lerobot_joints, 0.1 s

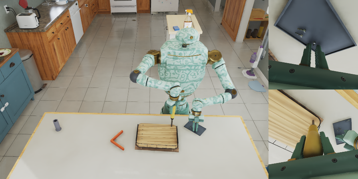R joints 99 28 -97 106 120 -100 63, 449 -90 203, 1 0 -100, -71 70 0, 34. L joints 50 29 -79 106 52 -95 99, 457 92 19, 42 -4 -90, 9 100 0, 11. Torso joints 323. Base. Camera 1642 -248 1305, -79 -8 -60, -7 100 -4
{"right_j1.pos": 98.6, "right_j2.pos": 28.3, "right_j3.pos": -96.9, "right_j4.pos": 105.5, "right_j5.pos": 119.5, "right_j6.pos": -100.1, "right_j7.pos": 63.0, "right_grip.pos": 31, "left_j1.pos": 50.4, "left_j2.pos": 29.1, "left_j3.pos": -78.6, "left_j4.pos": 106.1, "left_j5.pos": 52.3, "left_j6.pos": -95.2, "left_j7.pos": 99.2, "left_grip.pos": 10, "t1.pos": 322.6, "forward.pos": 0.0, "left.pos": 0.0, "turn_left.pos": 0.0}

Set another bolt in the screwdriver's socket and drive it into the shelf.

{"right_j1.pos": 98.1, "right_j2.pos": 28.2, "right_j3.pos": -97.2, "right_j4.pos": 105.2, "right_j5.pos": 119.2, "right_j6.pos": -100.0, "right_j7.pos": 62.7, "right_grip.pos": 0, "left_j1.pos": 50.5, "left_j2.pos": 28.8, "left_j3.pos": -78.4, "left_j4.pos": 105.6, "left_j5.pos": 53.5, "left_j6.pos": -95.5, "left_j7.pos": 98.9, "left_grip.pos": 11, "t1.pos": 322.2, "forward.pos": 0.0, "left.pos": 0.1, "turn_left.pos": 0.0}
